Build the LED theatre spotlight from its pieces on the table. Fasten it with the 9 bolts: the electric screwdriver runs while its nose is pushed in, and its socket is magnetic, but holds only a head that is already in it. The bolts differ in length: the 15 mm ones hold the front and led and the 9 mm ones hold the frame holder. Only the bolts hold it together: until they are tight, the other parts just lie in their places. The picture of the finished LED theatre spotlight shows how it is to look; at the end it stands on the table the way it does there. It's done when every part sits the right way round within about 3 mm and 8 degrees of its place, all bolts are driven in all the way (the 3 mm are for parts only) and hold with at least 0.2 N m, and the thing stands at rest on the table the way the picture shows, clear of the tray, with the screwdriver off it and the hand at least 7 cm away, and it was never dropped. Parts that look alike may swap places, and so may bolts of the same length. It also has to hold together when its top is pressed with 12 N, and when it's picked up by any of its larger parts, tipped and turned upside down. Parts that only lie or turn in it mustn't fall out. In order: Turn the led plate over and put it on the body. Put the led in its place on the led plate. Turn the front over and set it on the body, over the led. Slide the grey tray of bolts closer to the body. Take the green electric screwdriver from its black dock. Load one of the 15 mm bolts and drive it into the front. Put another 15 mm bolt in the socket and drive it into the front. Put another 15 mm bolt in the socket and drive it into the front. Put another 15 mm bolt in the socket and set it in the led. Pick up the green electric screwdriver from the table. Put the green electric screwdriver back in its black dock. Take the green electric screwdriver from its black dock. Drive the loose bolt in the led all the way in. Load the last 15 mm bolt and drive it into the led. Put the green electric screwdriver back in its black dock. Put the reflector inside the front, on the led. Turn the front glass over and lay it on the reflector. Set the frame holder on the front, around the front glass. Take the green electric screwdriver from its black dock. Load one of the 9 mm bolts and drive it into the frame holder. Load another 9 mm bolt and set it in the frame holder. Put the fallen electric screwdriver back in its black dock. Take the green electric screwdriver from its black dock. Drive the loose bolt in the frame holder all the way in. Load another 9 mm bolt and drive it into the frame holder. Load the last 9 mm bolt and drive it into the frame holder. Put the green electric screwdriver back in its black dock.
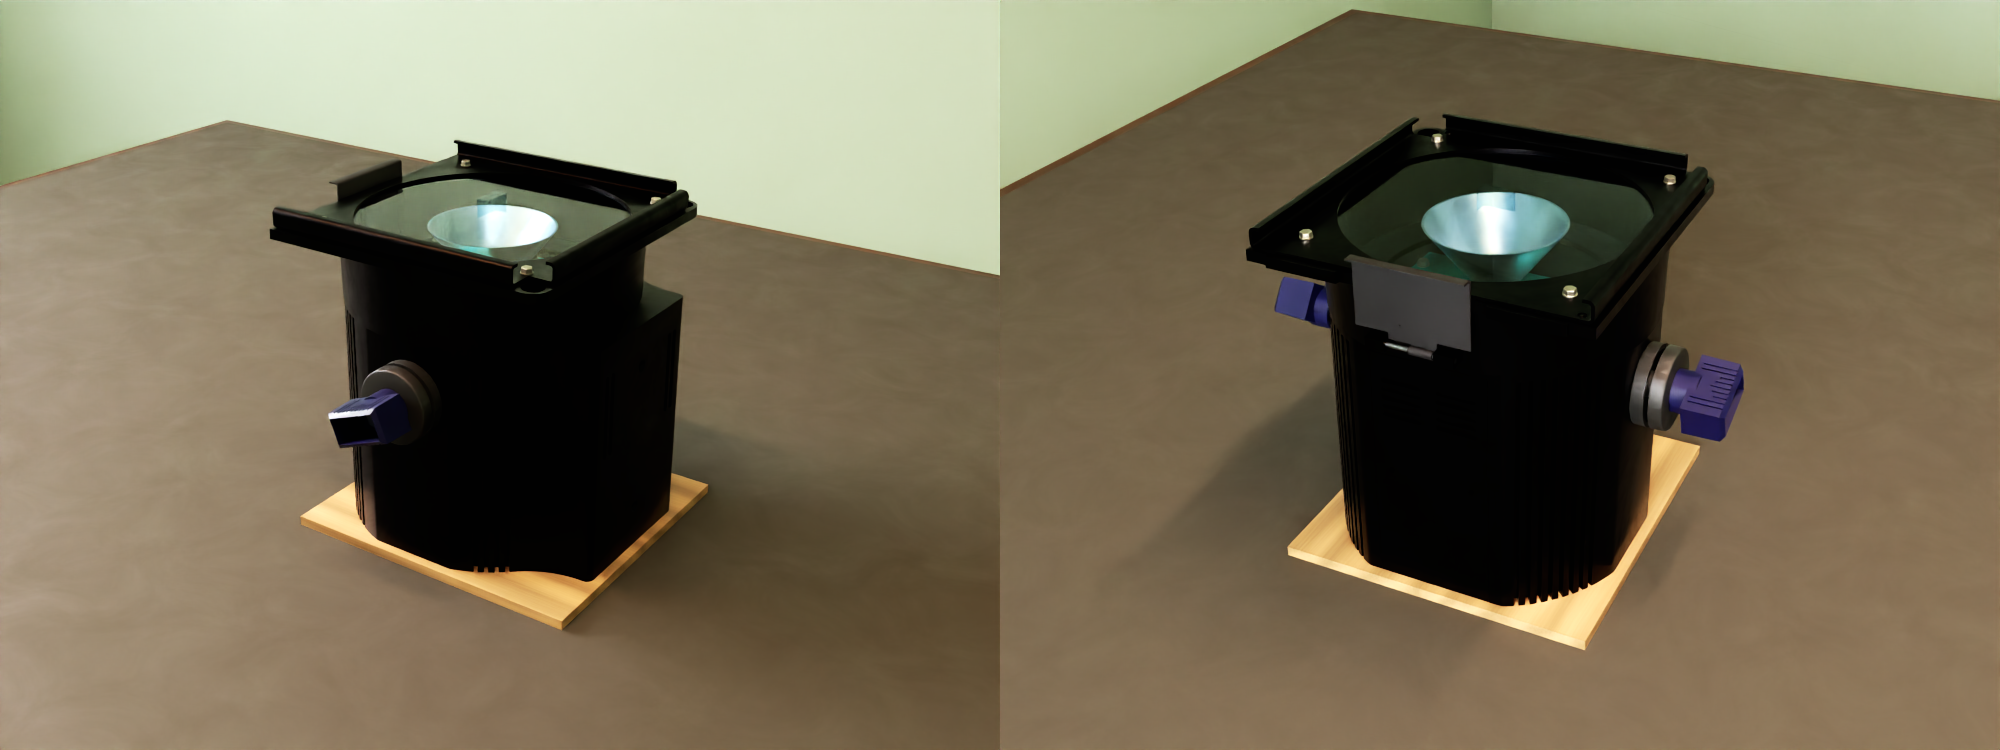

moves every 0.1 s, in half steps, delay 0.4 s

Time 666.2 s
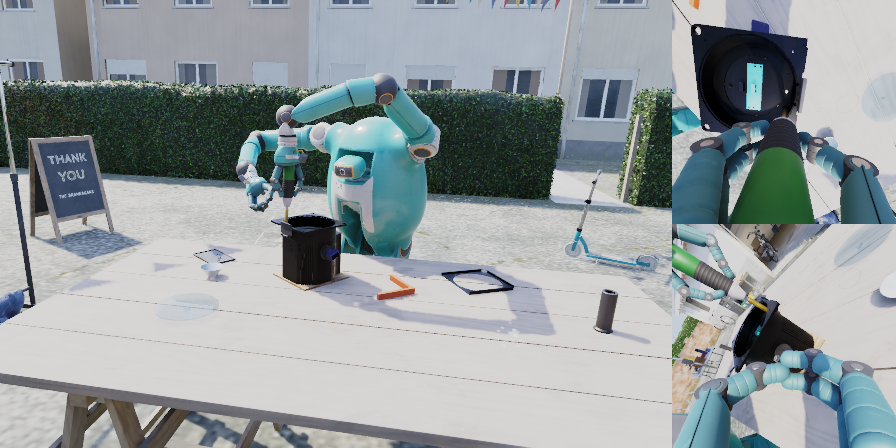C515 R440591663546539420432573496000t500496627i512505631m488504629e413547780 L461571619498600500428499430026t500521644i512477646m488479646e534490620

hold
hold
hold
hold
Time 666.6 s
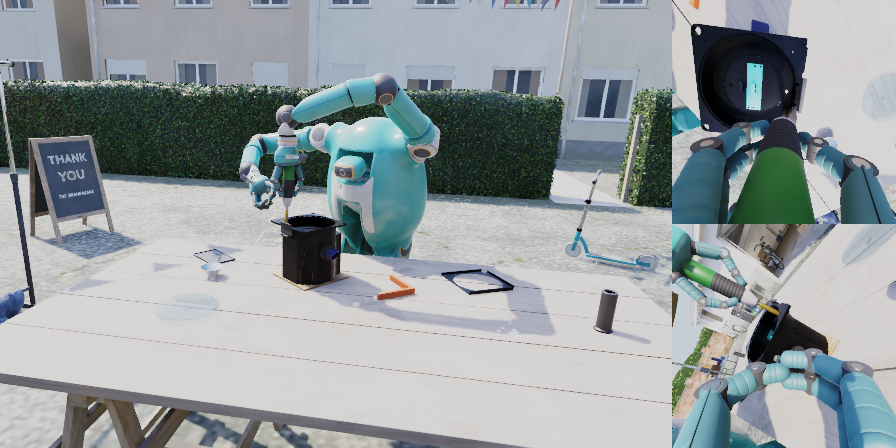C515 R442589662548534419437578496000t500496627i512505631m488504629e414551782 L461571619498600500429499430026t500521644i512477646m488479646e534490620

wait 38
Lm500515495
hold
hold
hold
hold
hold
hold
hold
hold
L501500498
L501488498
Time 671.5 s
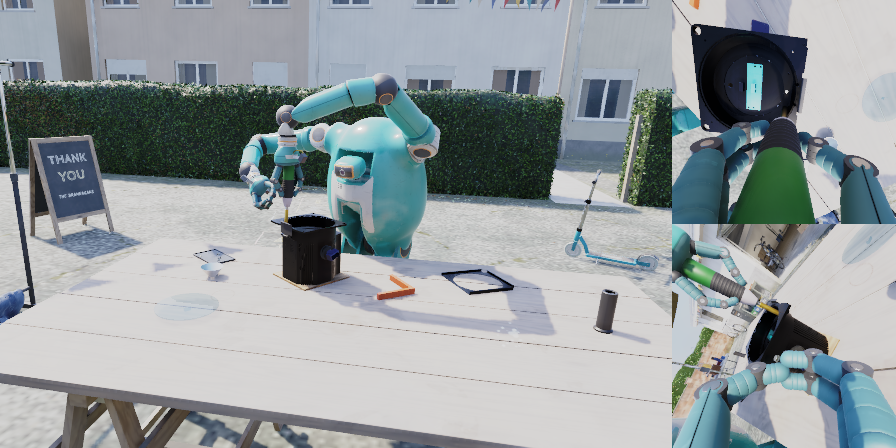C515 R442589662548534419437578495000t500496627i512505631m488504629e414551782 L461571619498600500429499430026t500521644i512477646m488479646e534490620

L501466498
R502500497501500498500 L503440500502500501500
R510504490503502495500 L501420506505500503500
R515514481504504491500 L500428510513500506500e519480504
R518518471506506487500 L495458521528502512500
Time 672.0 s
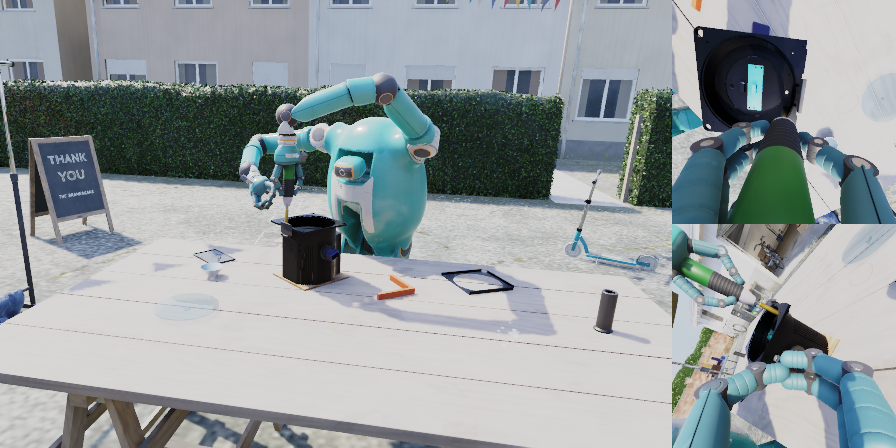C515 R442589662548534419437578495000t500496627i512505631m488504629e414551782 L462570619499600500428499430026t500521644i512477646m488479646e534489620

R518518467509506487500 L491488530542502520500
R516512470507504490500 L490510535550502523500
R509498477505502493500 L490508535549502524500
R508490486502502497500 L492504529538502519500
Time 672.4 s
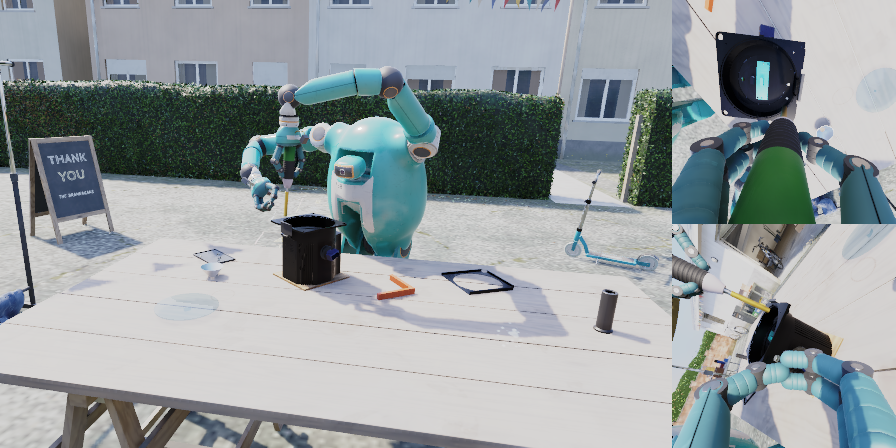C515 R444590659548533419441581498000t500496627i512505631m488504629e414552780 L462554621495600507428501430026t500521644i512477646m488479646e538485621

R507486490 L495502521525502513500
R506486492 L498502510513502506500
R505488493
hold
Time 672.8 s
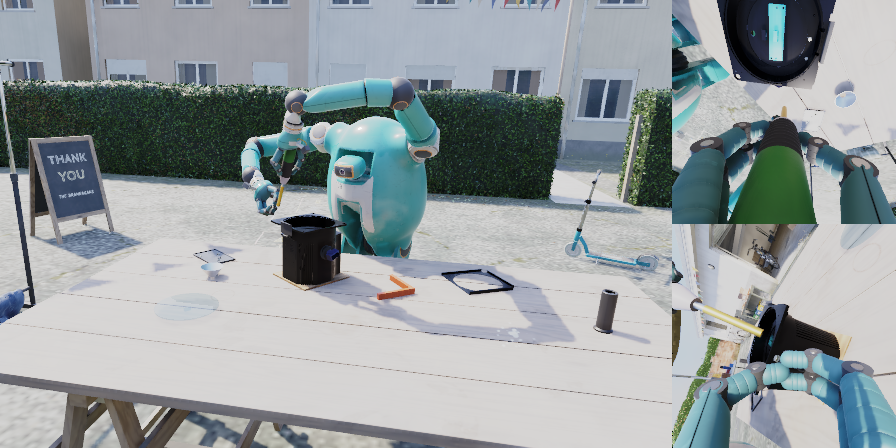C515 R447592653548534419447584504000t500496627i512505631m488504629e411553773 L459555629479589540426513434026t500521644i512477646m488479646e545493610

hold
R500500500
hold
hold
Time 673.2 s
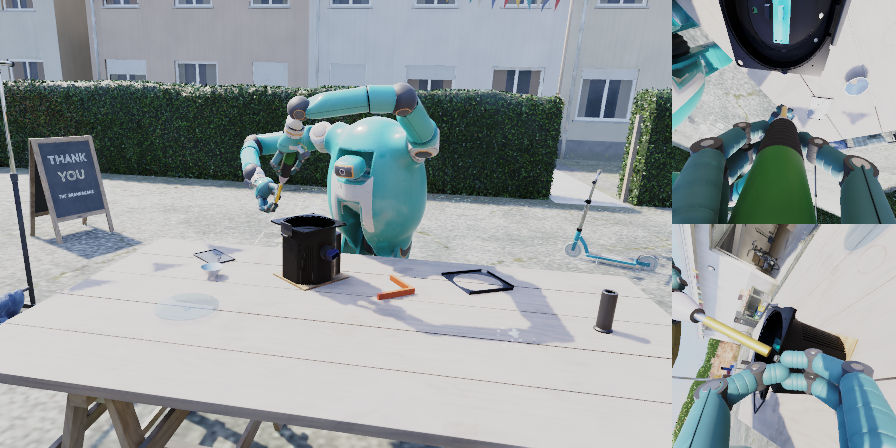C515 R448589652548534419447584504000t500496627i512505631m488504629e410551771 L458555631476585547425515436026t500521644i512477646m488479646e547497607

hold
L500498500
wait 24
Lm500514495
hold
hold
hold
hold
hold
hold
hold
hold
hold
hold
hold
hold
hold
hold
hold
hold
hold
hold
hold
hold
hold
hold
R501502498
R504504498
R505506496498500499500
R505506496
R502506497
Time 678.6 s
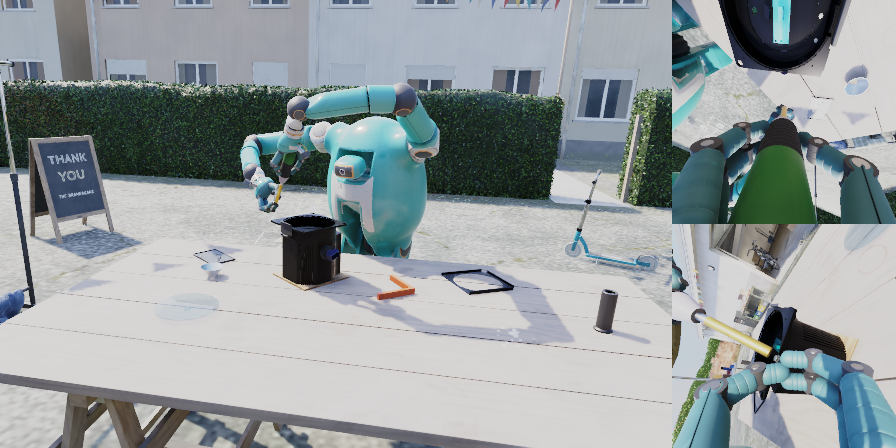C515 R448589652548534419447584504000t500496627i512505631m488504629e410550771 L458555631476585547425515436026t500521644i512477646m488479646e547497607

hold
hold
hold
hold
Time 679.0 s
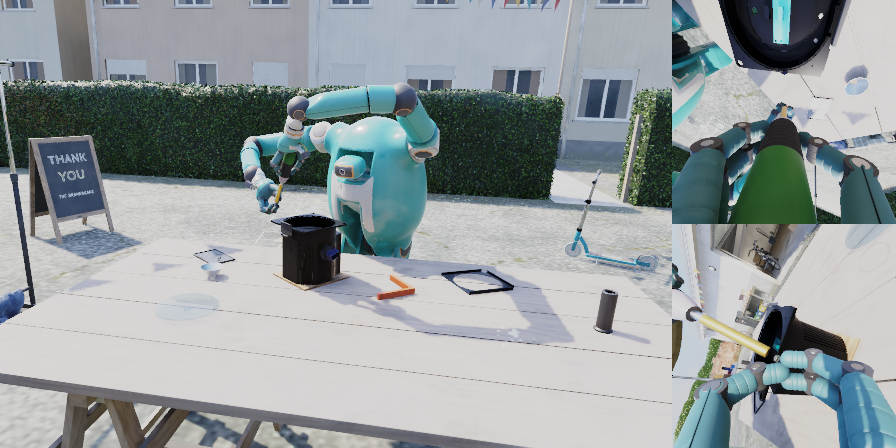C515 R449590651548533419447585503000t500496627i512505631m488504629e410552770 L458555631476585547425515436026t500521644i512477646m488479646e546497607

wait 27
R501496498
R501492498
R502490497
R502492497
R502494497
R501494498
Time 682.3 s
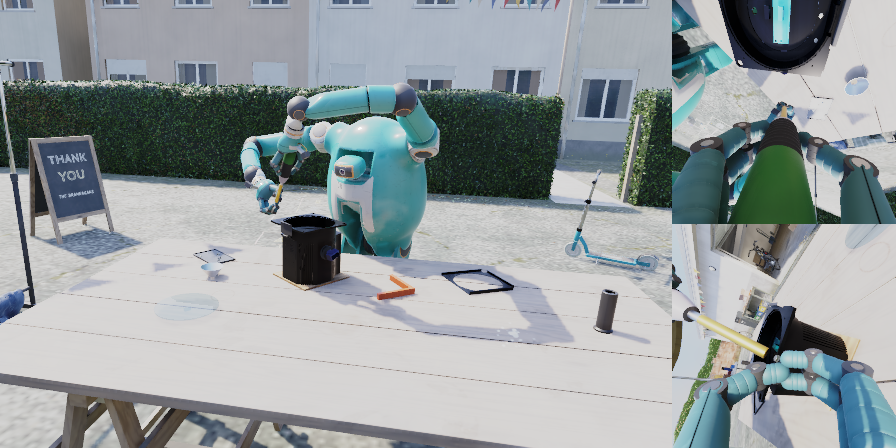C515 R450590650548533419447585503000t500496627i512505631m488504629e410552770 L458555631476585547425515436026t500521644i512477646m488479646e546497607

R501496498
R504498498
R505502496
R505502496t500501500m500498500
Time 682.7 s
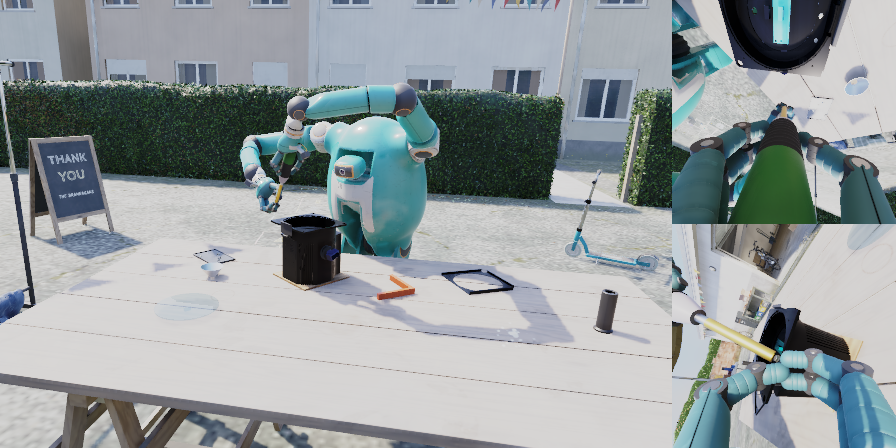C515 R450588650548533419447585503000t500496627i512505631m488504629e410551769 L458555631476585547425515436026t500521644i512477646m488479646e547497607

R504502498503500502500 L500498500499502502500
R502498501507498507500t500502500m500498499 L500498500498510506500
R499496502512498511500i500497498m500497499 L502496501494522513500
R497498500514498512500t500502499 L500498500489534519500
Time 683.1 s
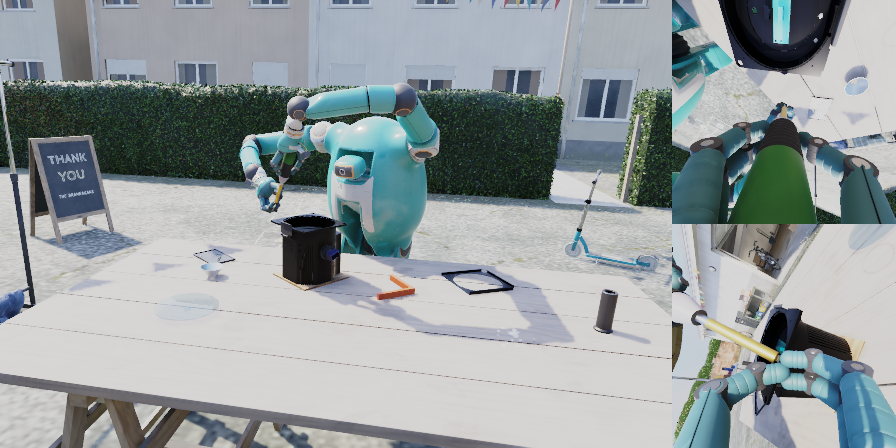C515 R450588649548533419447585503000t500496627i512505631m488504629e410550768 L458555631476585547425515436026t500521644i512477646m488479646e547497607

R497498500510498510500t500502499 L499498502486542524500
L500498503484546526500
L500496503486546527500
R502498501502500501500t500501500i500498498m500498499 L502496501486546527500e505508493
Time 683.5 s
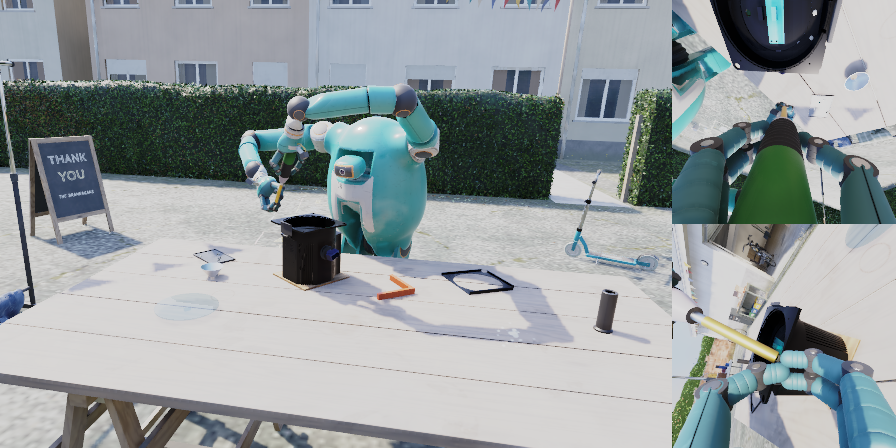C515 R451588649547539421443582507000t500497627i512505631m488504630e408544765 L458555631476585547419510442026t500521644i512477646m488479646e547498606

R500498500i500497498 L502498501484546526500
Rt500502500 L502498501484546526500
R500500500t500502499m500497499 L503498502487546525500
L503498502487546525500
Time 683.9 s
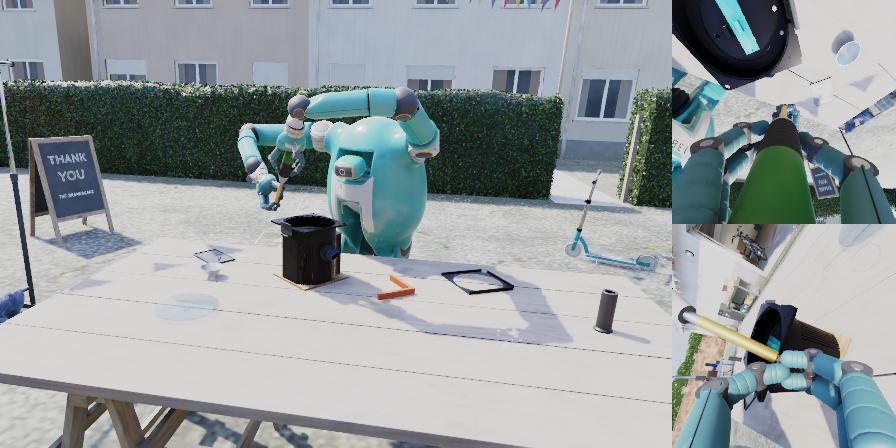C515 R450588649546545423440579510000t500497627i512505631m488504630e407538763 L458555631476585546406490468026t500521644i512477646m488479646e547500605

L503498502484546526500
R500498500t500503499i500496497m500497498 L502498501484546526500
R500498500503498502500t500501500i500498498m500498499 L501498498490530518500
R500498500507498507500 L501500498500502500500
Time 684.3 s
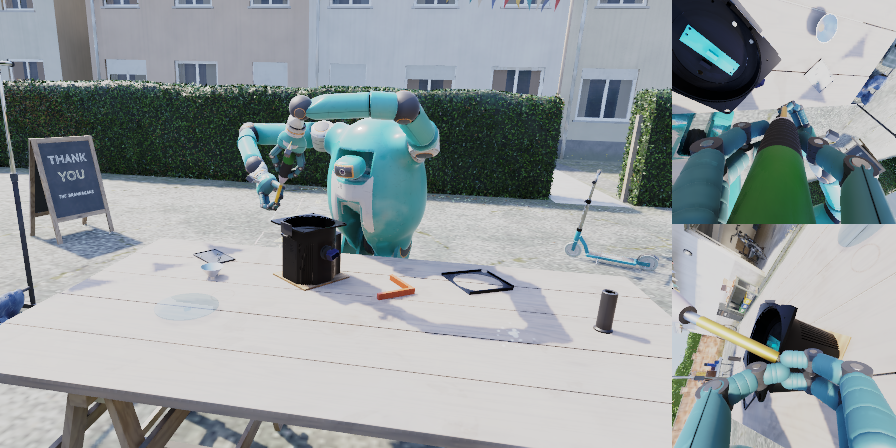C515 R450588649546545424439579511000t500497628i512505631m488504630e407537763 L459555632474585546406467508026t500521644i512477646m488479646e548503603

R497496500509498511500 L500500500508480489500
R497496500512498511500i500497498 L499500502511468481500e497484508
R499496502509498508500 L499500502509470484500
Ri500497498
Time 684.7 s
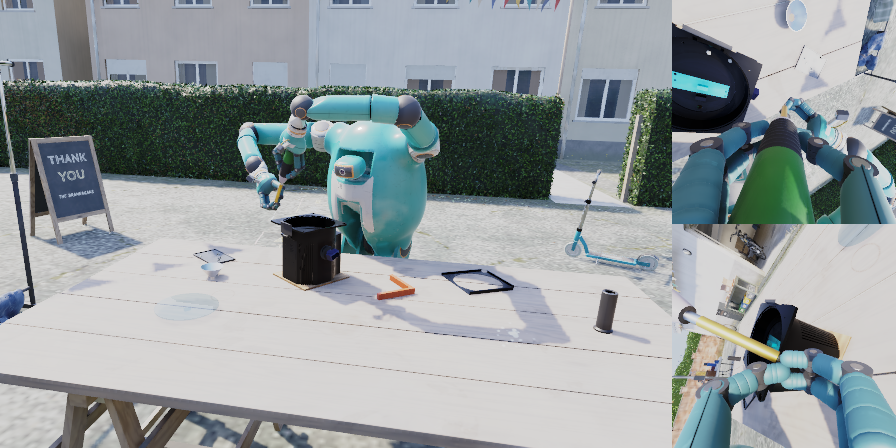C515 R451588649546546424439578511000t500497628i512505631m488504630e407536762 L459555632473585545420455539026t500521644i512477646m488479646e549506602

hold
L500498500501500498500
hold
hold
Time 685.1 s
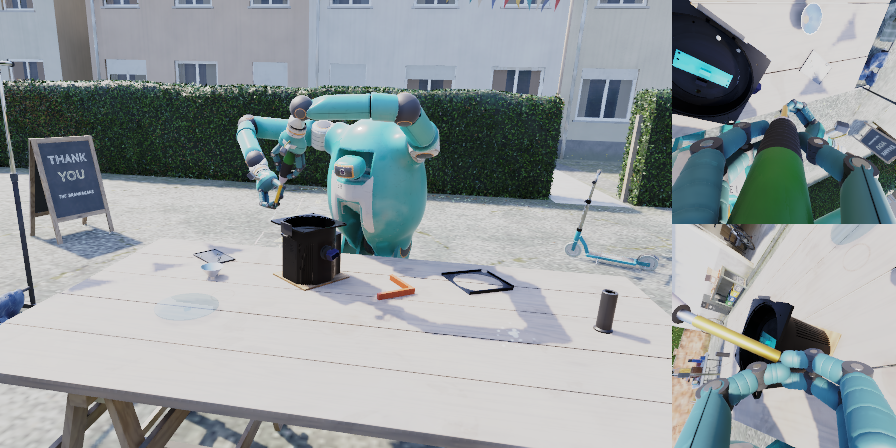C515 R450587649543555428433573515000t500497628i512505631m488504630e407528759 L459555632474585545410461521026t500521644i512477646m488479646e549504603

Rt500502499i500496497
hold
hold
hold
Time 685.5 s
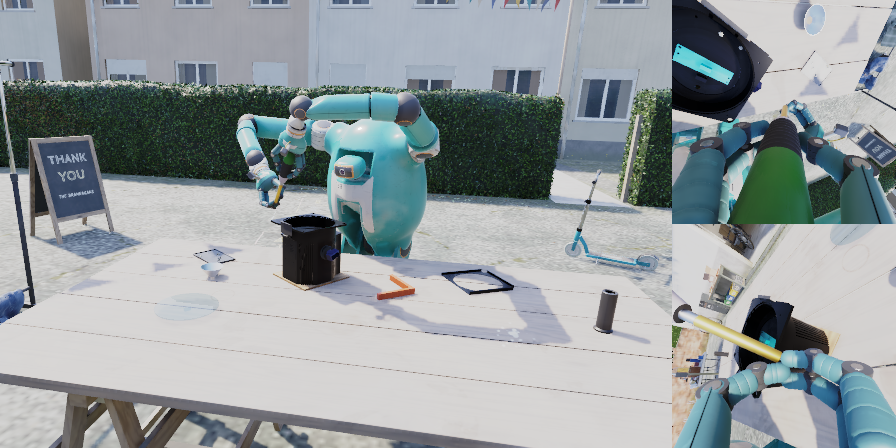C515 R450587650543555429433572515000t500497628i512505631m488504630e407528759 L459555632474585546409462519026t500521644i512477646m488479646e549504603

hold
R498502499t500501500i500497498
R497502500
R498504503
R497506505i500498498
R498510506t500500501m500499499
R498514506m500499500
R498510506
hold
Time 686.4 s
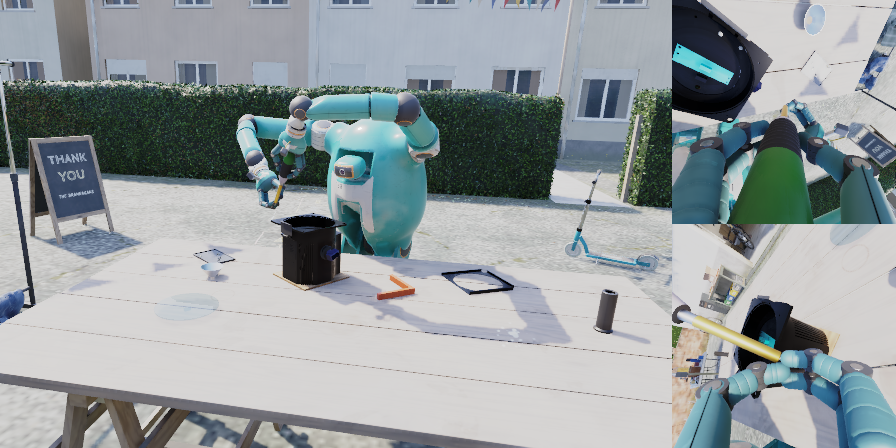C515 R450588650543555429433572515000t500497628i512505631m488504630e407529759 L459555632474585546409462519026t500521644i512477646m488479646e549504603

hold
hold
R501500498
hold
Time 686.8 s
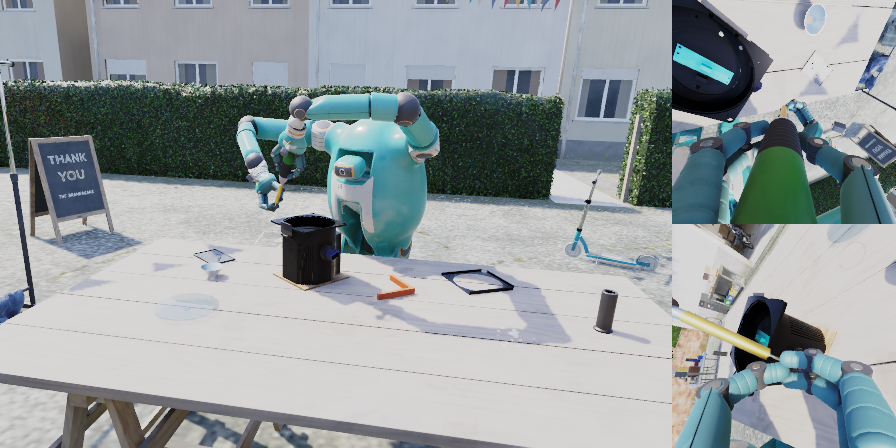C515 R449590651543555429433573515000t500496629i512504630m488505631e407530760 L459555632474585546409463519026t500521644i512477646m488479646e549504603

R500498500t500501499m500498499
hold
hold
R500500500
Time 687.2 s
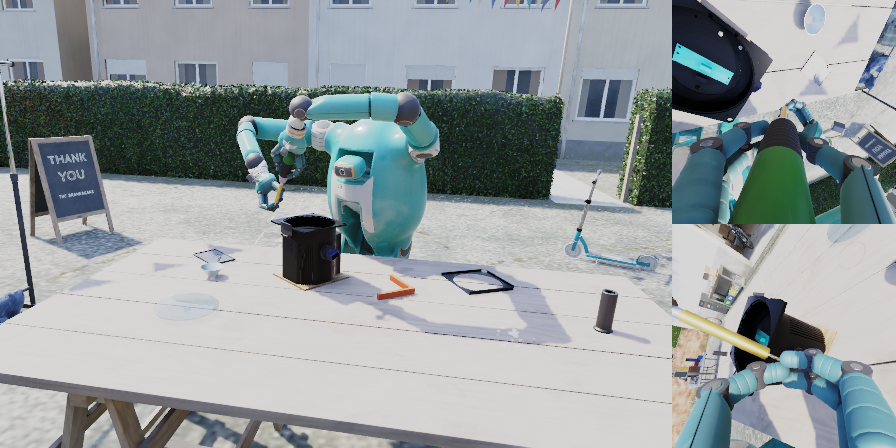C515 R449590651543555429433572515000t500496629i512505630m488505631e407530760 L459555632474585546409462519026t500521644i512477646m488479646e549504603

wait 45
R498500503
R494496513t500498500i500501499m500501499
R489494519t500493501i500505500m500505500
R487494522t500490501i500508500m500508500
R489496519
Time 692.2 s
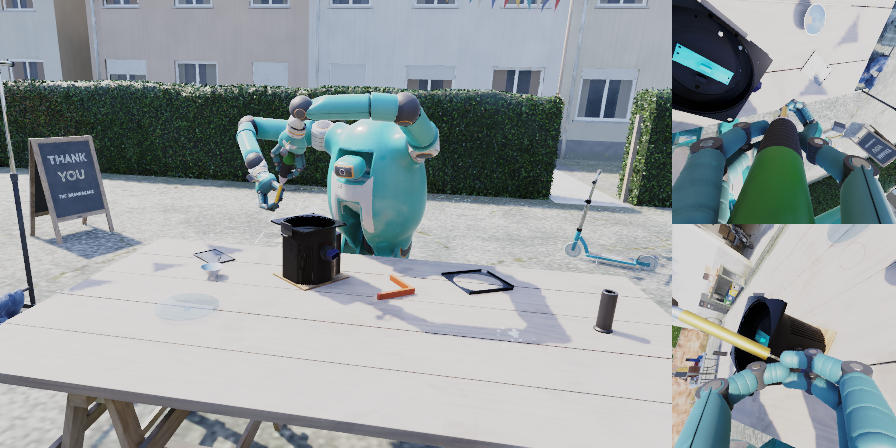C515 R449590651543555429433572515000t500496628i512505630m488505631e407530760 L459555632474585546409462519026t500521644i512477646m488479646e549504603

R495498511
hold
hold
hold
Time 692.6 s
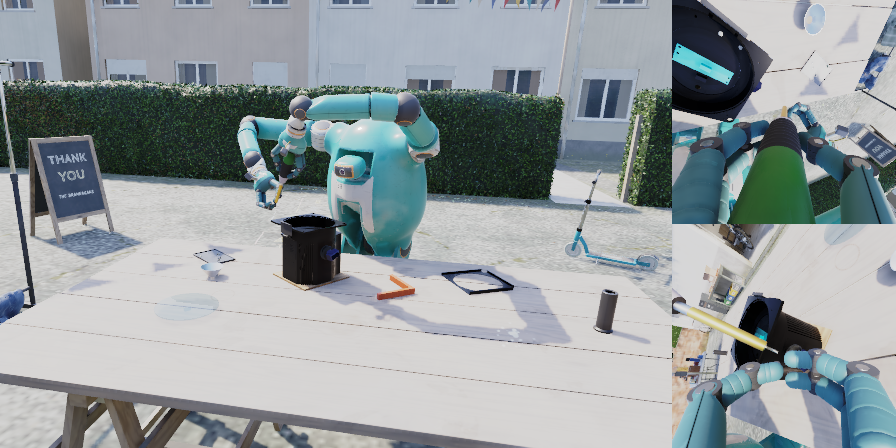C515 R447589655543555429433572515004t500489629i512510630m488510630e408530765 L459555632474585546409462519026t500521644i512477646m488479646e549504603

hold
hold
hold
Lm500514496
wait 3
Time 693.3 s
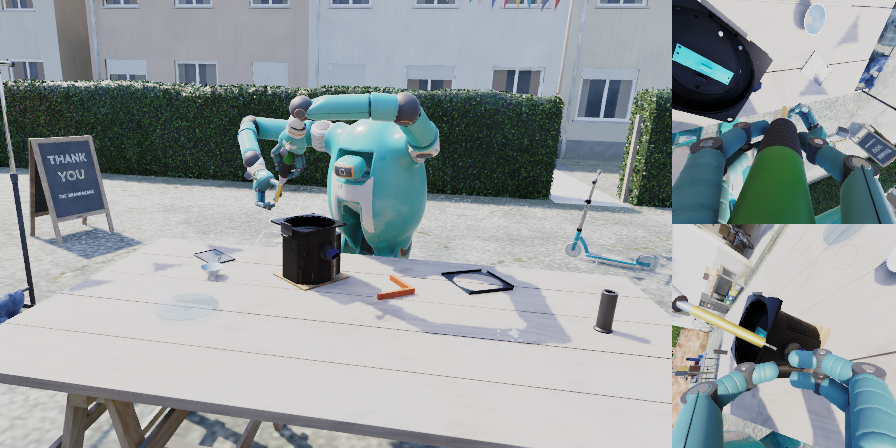C515 R446589656543555429433572515009t500486629i512513630m488513630e408530766 L459555632474585546409462519026t500521644i512477646m488479646e549504603

hold
hold
hold
hold
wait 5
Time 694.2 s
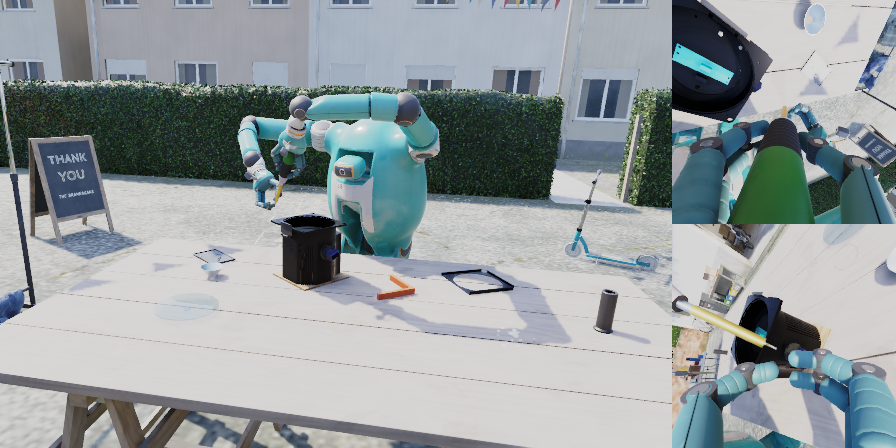C515 R446589656543555429433572515009t500486629i512513630m488513630e408530766 L459555632474585546409462519026t500521644i512477646m488479646e549504603

hold
hold
hold
hold
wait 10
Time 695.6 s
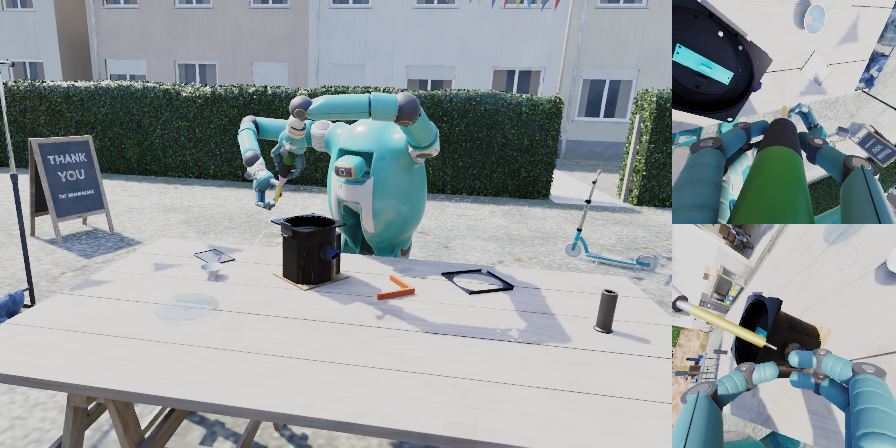C515 R446589656543555429433572515009t500486629i512513630m488513630e408530766 L459555632474585546409462519026t500521644i512477646m488479646e549504603

hold
hold
hold
hold
Lm500515495
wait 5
R495502504500496507500t500499500i500502500m500502500 L504494498
R481508513494480525500 L507486493498500499500
R467518519490462546500t500497500i500503500m500503500 L513478482492500497500
R463532515485450563500e498504496 L522478462476500488500
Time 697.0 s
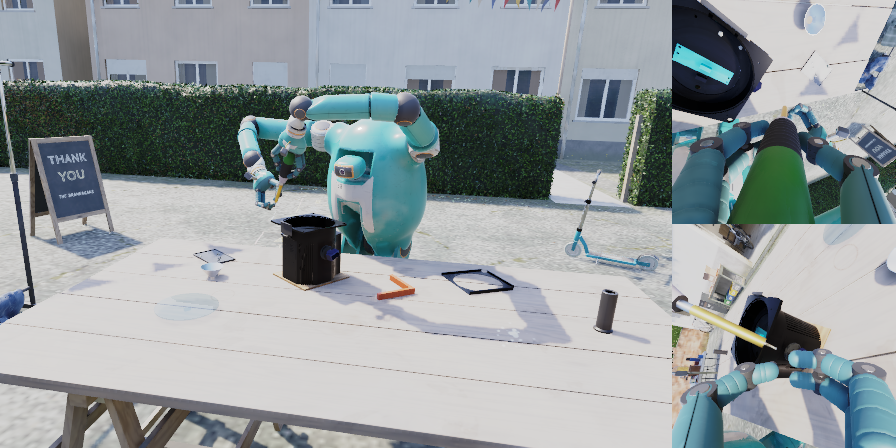C515 R446589656543555429433572515009t500486629i512513630m488513630e408530766 L459555632474585546409462519026t500521644i512477646m488479646e549504603

R462540510484440569500t500497500i500503500m500503500 L533482445460498480500
R460544509485434570500t500498500 L539484437454498475500
R460542509486430569500t500497500i500503500m500503500 L539482437452498474500
R460544511487426564500 L538490441456498476500
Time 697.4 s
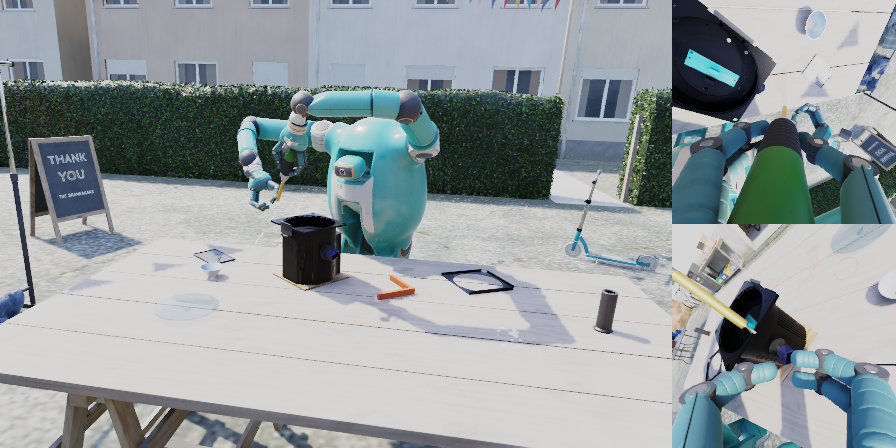C515 R441592659542562434416554497013t500484629i512515630m488515630e408531768 L461552629476588542409465521026t500521644i512477646m488479646e550502603

R460546511489424561500t500496500i500503500m500503500e496514475 L533502452462498481500e493470524
R459546510489422558500 L521524470478500487500
R460544509491418555500t500497500i500503500m500504500 L506542487490500493500
R462546510493416551500i500503500m500503500 L501554496497500498500
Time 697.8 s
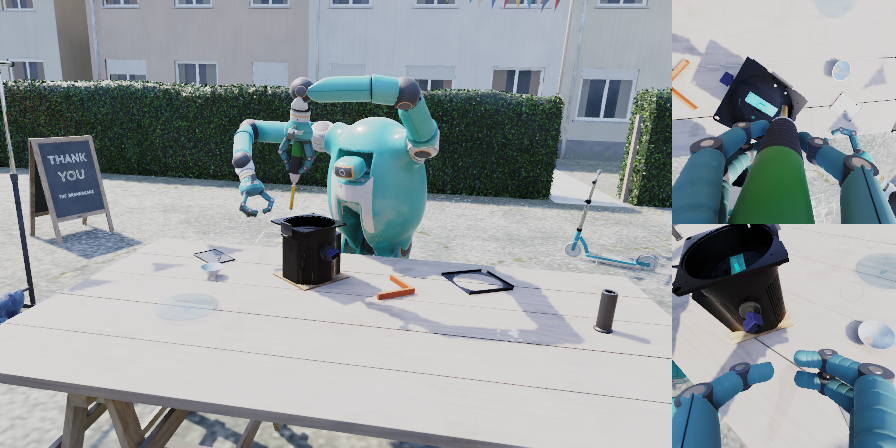C515 R433601661537576446415505448019t500481629i512518630m488518631e407534764 L470550615492599510404490527026t500521644i512477646m488479646e549492608

R461542507494414547500t500497500i500504500m500504500e497514466 L500548497
R463542508496412544500m500502500 L501536498
R463542508499408540500t500496500i500503500m500503500 L500526497
R463544511499408536500 L500512500
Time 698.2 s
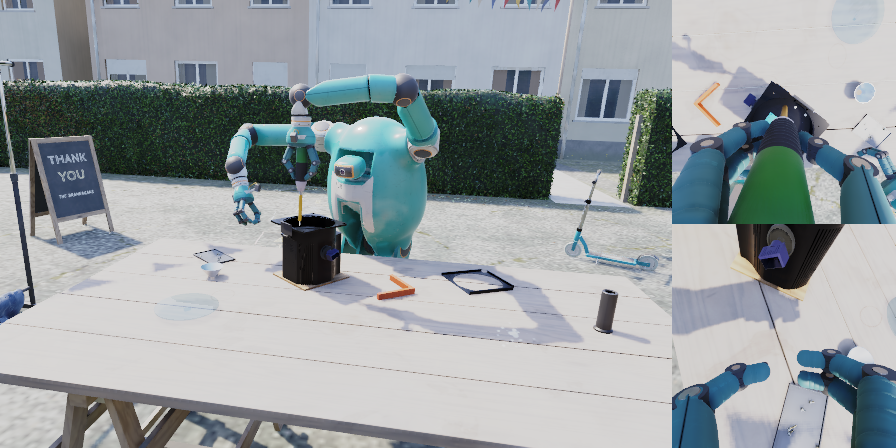C515 R424612664531587461465472411026t500478629i512521630m488521631e407538759 L473557609501600495404502527026t500521644i512477646m488479646e548490610

R462546510500408532500t500497501i500503500m500503500e502516462
R462548510502406528500
R464546509506410523500t500498500i500503500m500503500
R472548509506426516500m500502500
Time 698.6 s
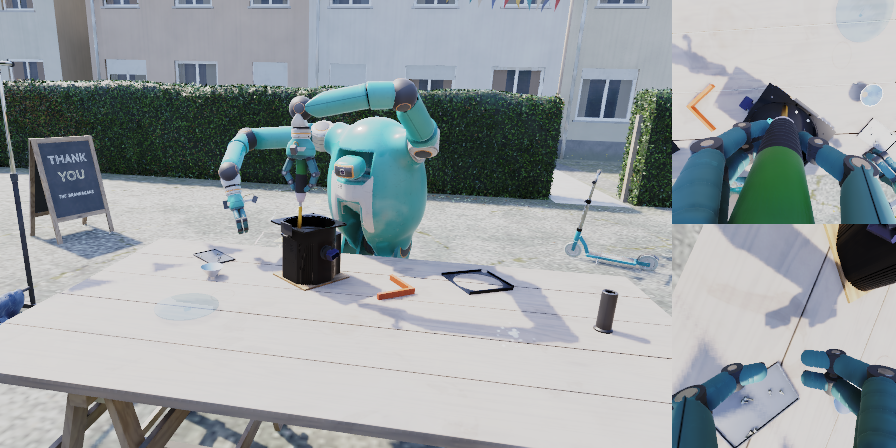C515 R415621666524594477537469412033t500474629i512524631m488524631e406542751 L473564608500600495404502527026t500521644i512477646m488479646e547494609

R478546507505448511500i500501500
R488540504503474507500
R496532502500492503500
R500518500
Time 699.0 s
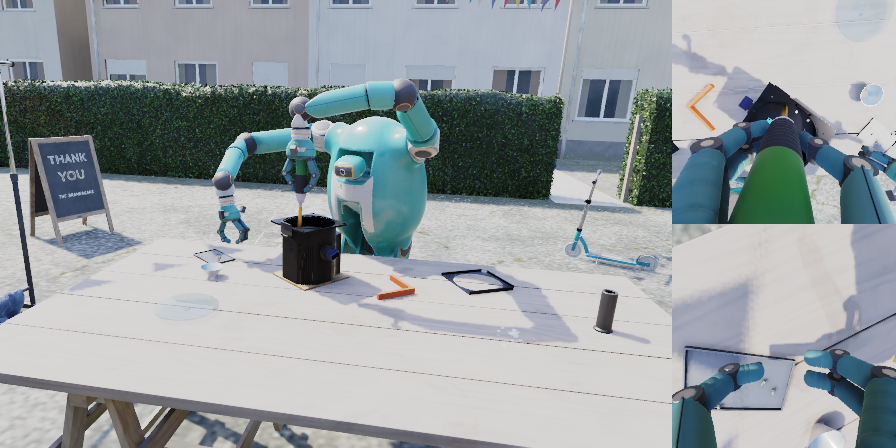C515 R407632668516598493588482456038t500472629i512527631m488527631e407547743 L473564608500600495404502527026t500521644i512477646m488479646e547494609

hold
hold
L500498500
hold
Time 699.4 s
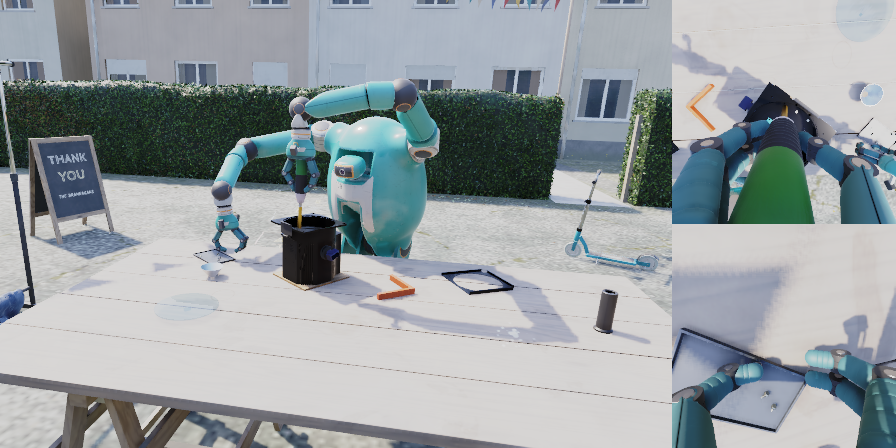C515 R405640669513599497595486472040t500471629i512528631m488528631e408551738 L473564608500600495404502527026t500521644i512477646m488479646e547494609

hold
hold
hold
hold
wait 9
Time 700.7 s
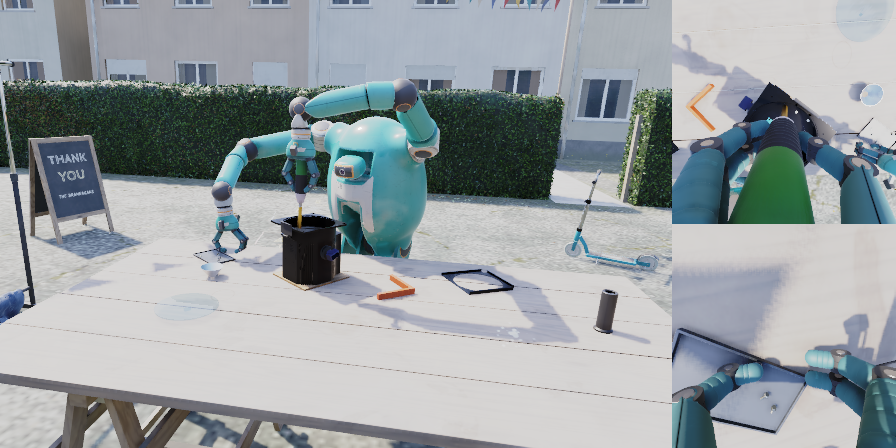C515 R405640669513599497595486472040t500471629i512528631m488528631e408552738 L473564608500600495404502527026t500521644i512477646m488479646e547494609

hold
hold
hold
hold
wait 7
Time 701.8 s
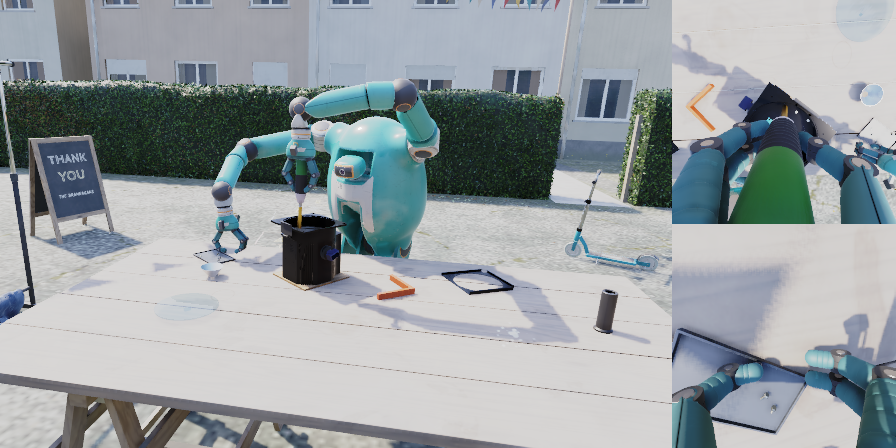C515 R405640669513599497595486472040t500471629i512528631m488528631e408552738 L473564608500600495404502527026t500521644i512477646m488479646e547494609

hold
hold
hold
hold
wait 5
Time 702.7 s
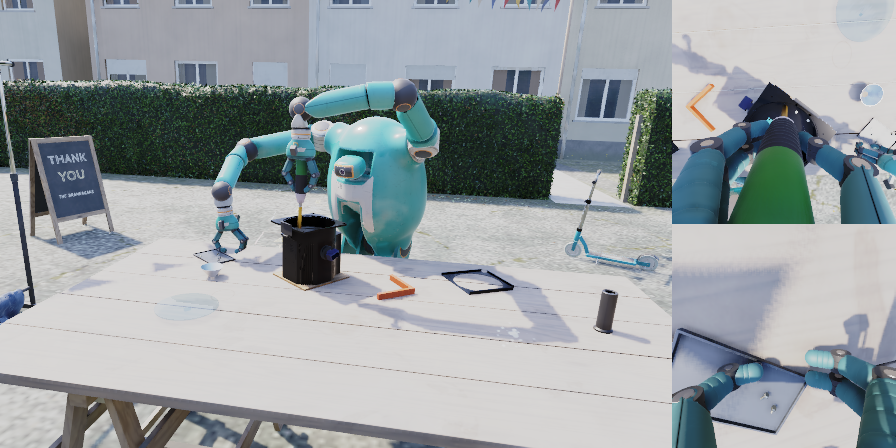C515 R405640669513599497595486472040t500471629i512528631m488528631e408552738 L473564608500600495404502527026t500521644i512477646m488479646e547494609

hold
L500498500
R502506501 L501500496
R502510501 L501502491
R501510496
R499506492 L501500498
R497504491 L500502500
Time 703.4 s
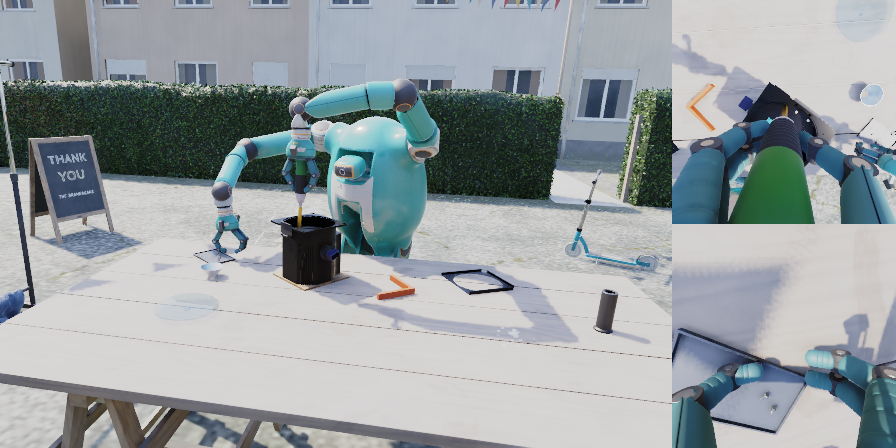C515 R405640669513599497595486472040t500471629i512528631m488528631e408552738 L473565608500600495404502527026t500521644i512477646m488479646e547494609

R497504491t500499501 L499504502
R498504489 L499506502
R498502489 L500506500
R496500488 L503504500t500481493
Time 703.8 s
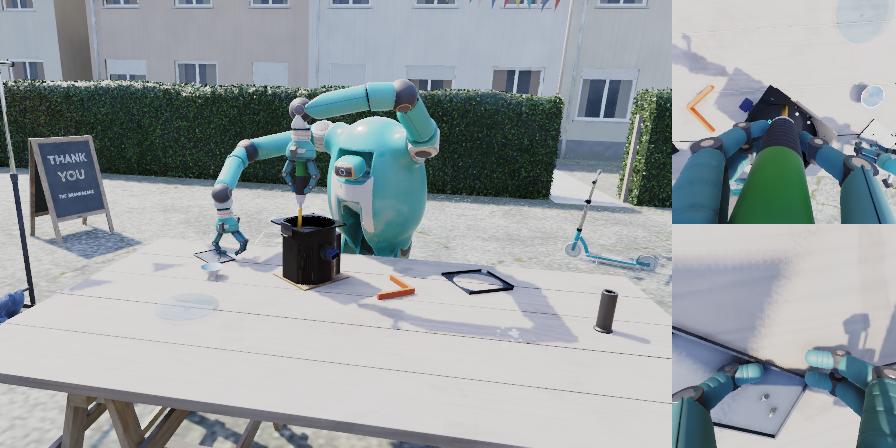C515 R405642668513599497595486472039t500472629i512528631m488528631e409553737 L473565607500600495404501527026t500521644i512477646m488479646e547494608

R495500487
R494500484
R494500481
R494500481
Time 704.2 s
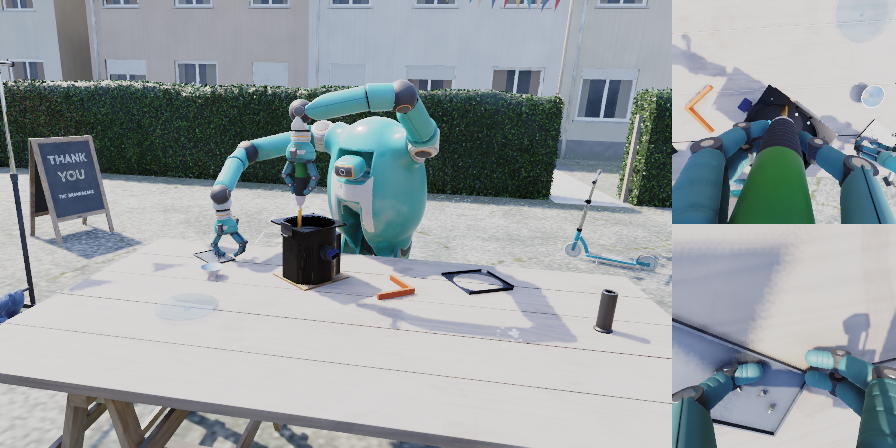C515 R404642666513599497595486472040t500471630i512528631m488528631e409554735 L473566607500600495404501527026t500521644i512477646m488479646e547495608

R495500482e504498481
R495500482
R494496484
R497486493
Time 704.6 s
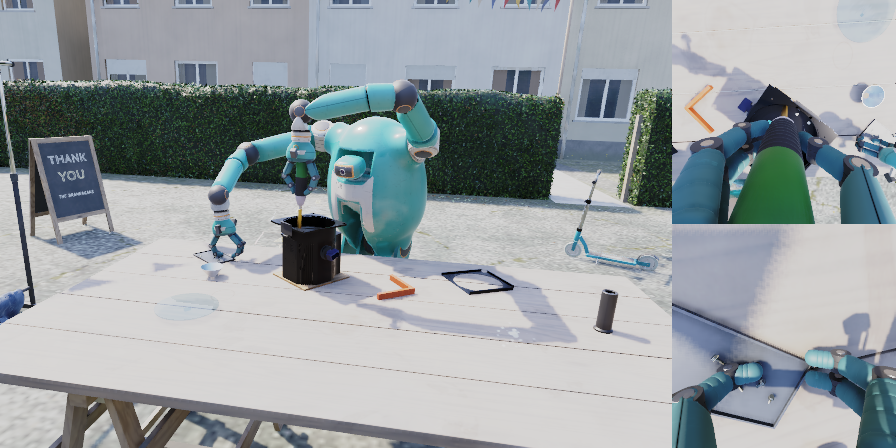C515 R403643662513599497595486472040t500471630i512528631m488528631e410555731 L473566607500600495404501527026t500521644i512477646m488479646e547495608

R499474502
R499470504
R500474503
R500486500
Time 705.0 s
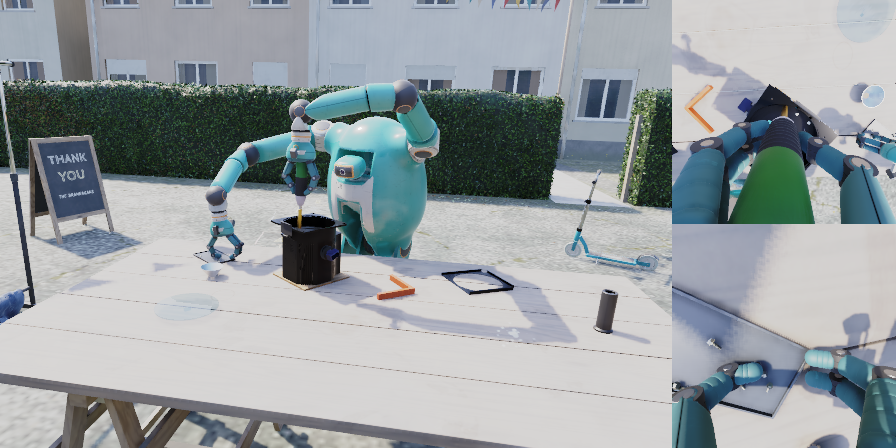C515 R402642659513599497595486472040t500471630i512528631m488528631e411555727 L473566607500600495404501527026t500521644i512477646m488479646e547495608

hold
hold
hold
hold
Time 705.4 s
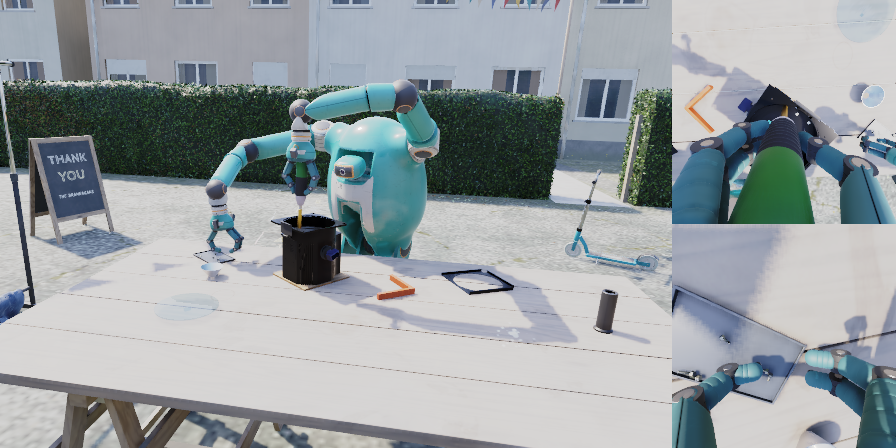C515 R402636660513599496595486472040t500471630i512528631m488528631e410552729 L473566607500600495404501527026t500521644i512477646m488479646e547495608

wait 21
Lt500481492
hold
hold
hold
hold
hold
hold
hold
hold
hold
Lm500515494
hold
hold
hold
Lm500515495
hold
